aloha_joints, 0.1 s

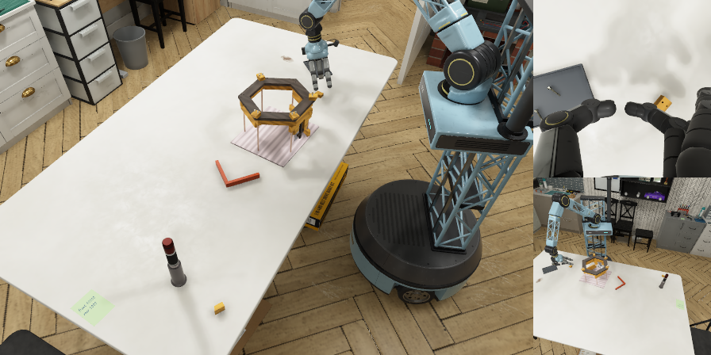R joints 43 49 9 99 -17 47 -120, 548 -388 49, -24 6 -97, -11 99 9, 12, tips 0 -21 157, 30 121 160, 0 14 159, -30 122 159. Torso joints 505. Base. Camera 581 1306 1154, 9 -67 -73, -99 -13 0
[0.743, 0.852, 0.155, 1.730, -0.292, 0.822, -2.096, 0.08, 0.000, -0.021, 0.157, 0.030, 0.121, 0.160, 0.000, 0.014, 0.159, -0.030, 0.122, 0.159, 0.505, 0.000, 0.000, 0.000]

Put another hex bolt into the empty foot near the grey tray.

[0.815, 0.837, 0.208, 1.747, -0.385, 0.746, -2.315, 0.07, 0.000, -0.020, 0.157, 0.030, 0.115, 0.165, 0.000, 0.012, 0.159, -0.030, 0.116, 0.164, 0.505, 0.000, 0.000, 0.000]
